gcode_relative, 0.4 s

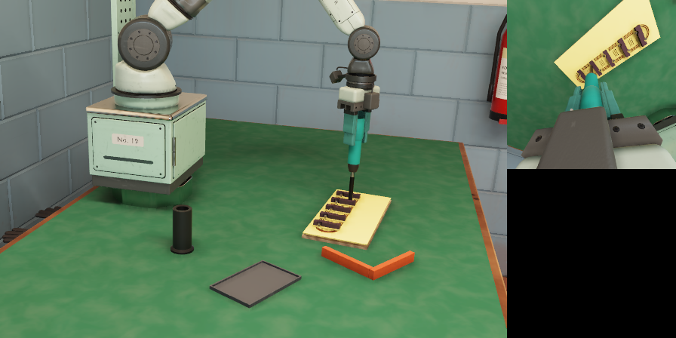R 485 65 178, 0 0 -100, -55 -83 0, 34. Camera 577 -1385 552, -21 93 -31, 97 24 4

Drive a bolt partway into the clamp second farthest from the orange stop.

G91 G1 X-0.3 Y-0.2 Z3.5 A0.0 B0.0 C0.0 S0.3
